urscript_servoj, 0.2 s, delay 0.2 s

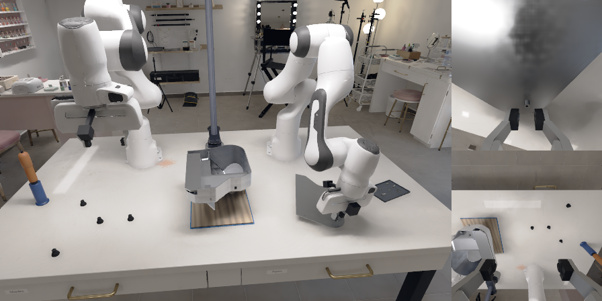R joints 5 2 2 108 0 70 7, 627 -294 386, 0 0 -100, 0 -100 0, 80. L joints -5 28 -1 130 18 26 -7, 571 413 35, -4 -13 -99, -27 96 -11, 19. Camera 1289 -27 695, -88 6 -47, 7 100 -2
servoj([0.0794, 0.0357, 0.0387, 1.8837, -0.0018, 1.2219, 0.1182]) # right
rq_move(0) # right
servoj([-0.0846, 0.4909, -0.0214, 2.2719, 0.3113, 0.4536, -0.1198]) # left
rq_move(193) # left

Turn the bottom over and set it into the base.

servoj([-0.0874, 0.5266, -0.0111, 2.2640, 0.3210, 0.4240, -0.1259]) # left
